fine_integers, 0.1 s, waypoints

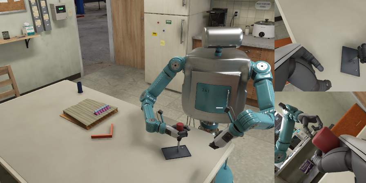R 398 -93 141, -49 87 -2, 87 49 -6, 0, tips 35 65 102, 20 39 66, 6 39 65. L 510 35 179, -66 -34 -68, -74 44 50, 14, tips 15 -26 124, 15 -68 125, 7 -44 74. Base. Camera 1509 14 899, -85 -31 -43, -34 94 -3
39816,-9326,14105,-8652,-13947,-7742,0,3494,6479,10237,2012,3906,6595,554,3897,6514,51023,3492,17863,13327,-18951,-1411,1439,1503,-2624,12432,1511,-6768,12489,650,-4357,7400,0,0,0

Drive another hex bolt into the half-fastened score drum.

43128,-9716,14037,-10892,-12735,-10076,0,3349,6682,10081,2196,4805,5804,630,4683,5783,51009,3538,17824,13322,-18953,-1380,1424,1523,-2665,12433,1523,-6661,12487,648,-4358,7411,-13,-45,-3
